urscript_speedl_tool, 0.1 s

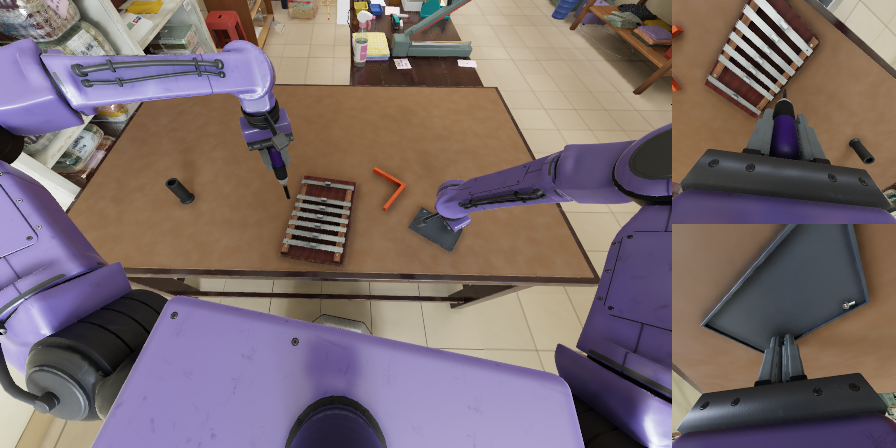R 370 644 354, 40 90 18, -41 0 91, 6. L -143 419 399, 0 100 0, -94 0 -34, 31. Base. Camera 664, 0 88 48, 100 0 0

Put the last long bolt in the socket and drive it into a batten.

speedl(in_tool([-0.008, -0.005, -0.013, 0.00, 0.00, 0.00]), a=5) # right
rq_move(254) # right
speedl(in_tool([0.000, 0.000, 0.000, 0.00, 0.00, 0.00]), a=5) # left
rq_move(198) # left
set_base([0.000, 0.000, 0.00])
